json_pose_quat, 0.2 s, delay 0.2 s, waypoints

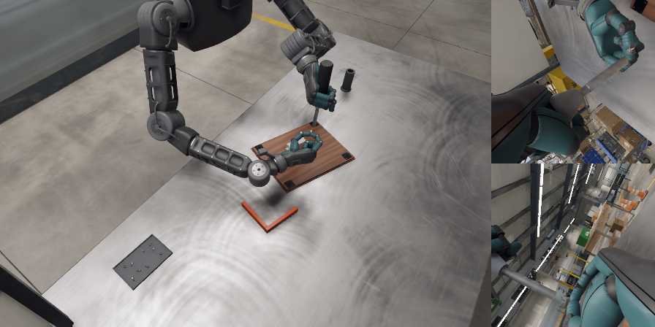R 542 -75 178, -30 92 24, 95 31 2, 0, tips 18 39 106, 19 51 107, 7 45 62, -10 43 55. L 602 -57 318, 92 31 -23, -23 92 30, 0, tips 36 -62 104, 20 -35 73, 5 -36 72, -9 -31 69. Base. Camera 936 -801 962, -45 47 -76, 72 69 0
{"right": {"position": [0.542, -0.075, 0.178], "rotation": [0.633, -0.357, -0.503, -0.468], "gripper": 0.000, "thumb": [0.018, 0.039, 0.106], "index": [0.019, 0.051, 0.107], "middle": [0.007, 0.045, 0.062], "ring": [-0.010, 0.043, 0.055]}, "left": {"position": [0.602, -0.057, 0.318], "rotation": [0.590, -0.003, 0.783, 0.194], "gripper": 0.000, "thumb": [0.036, -0.062, 0.104], "index": [0.020, -0.035, 0.073], "middle": [0.005, -0.036, 0.072], "ring": [-0.009, -0.031, 0.069]}, "base": [0.000, 0.000, 0.000]}

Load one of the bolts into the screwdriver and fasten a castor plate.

{"right": {"position": [0.537, -0.063, 0.182], "rotation": [0.635, -0.357, -0.502, -0.467], "thumb": [0.019, 0.043, 0.103], "index": [0.020, 0.046, 0.104], "ring": [-0.010, 0.042, 0.056]}, "left": {"position": [0.603, -0.057, 0.319], "rotation": [0.589, -0.005, 0.785, 0.192], "thumb": [0.034, -0.073, 0.097], "index": [0.021, -0.042, 0.052], "middle": [0.005, -0.044, 0.050], "ring": [-0.009, -0.042, 0.046]}}
